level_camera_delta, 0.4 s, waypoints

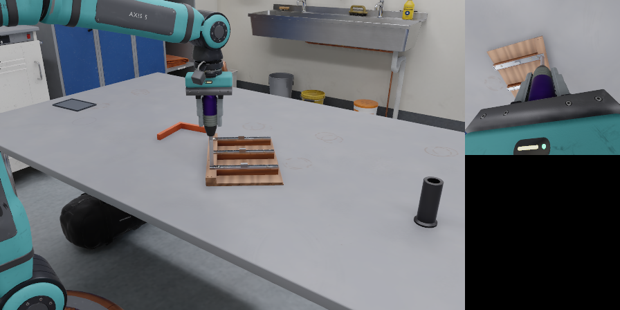R -58 371 1044, 0 100 0, -100 0 0, 35. Base. Camera 526, 0 41 91, 100 1 0

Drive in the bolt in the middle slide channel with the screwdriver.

R500492499500500500465
